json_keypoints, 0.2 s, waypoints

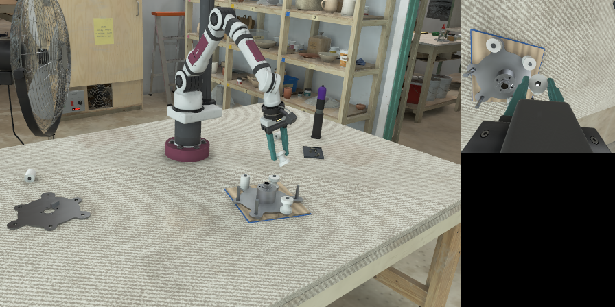R 434 53 899, 3 27 -96, 18 94 27, 35. Camera 1332 -920 1419, -70 60 -37, 63 77 6
{"arm": {"points": [429.7, 20.1, 1014.8, 428.6, 26.7, 891.9, 438.6, 78.7, 907.0]}}

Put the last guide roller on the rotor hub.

{"arm": {"points": [443.4, -10.4, 1016.2, 427.8, 2.1, 895.7, 441.9, 44.3, 907.0]}}
